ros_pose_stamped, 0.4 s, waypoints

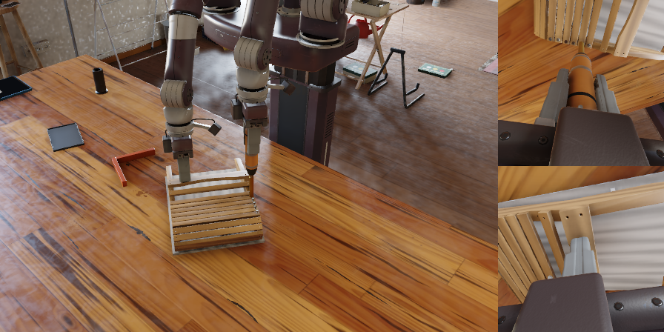R 476 83 93, 9 12 -99, -60 -79 -15, 0. L 400 246 226, 0 -1 -100, -59 -80 1, 30. Base. Camera 1099 860 825, -61 -54 -58, -67 75 0
right_pose: {position: {x: 0.4760, y: 0.0826, z: 0.0926}, orientation: {x: -0.945, y: 0.318, z: -0.024, w: 0.071}}
right_gripper: {position: 0.0000}
left_pose: {position: {x: 0.3999, y: 0.2463, z: 0.2264}, orientation: {x: 0.950, y: -0.313, z: 0.000, w: 0.003}}
left_gripper: {position: 0.0300}
base: {forward: 0.0000, left: 0.0000, turn_left: 0.000}

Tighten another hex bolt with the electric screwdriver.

right_pose: {position: {x: 0.4754, y: 0.0822, z: 0.0895}, orientation: {x: -0.945, y: 0.317, z: -0.023, w: 0.070}}
right_gripper: {position: 0.0004}
left_pose: {position: {x: 0.4003, y: 0.2463, z: 0.2235}, orientation: {x: 0.950, y: -0.313, z: 0.002, w: 0.003}}
left_gripper: {position: 0.0194}
base: {forward: -0.0001, left: 0.0002, turn_left: 0.000}
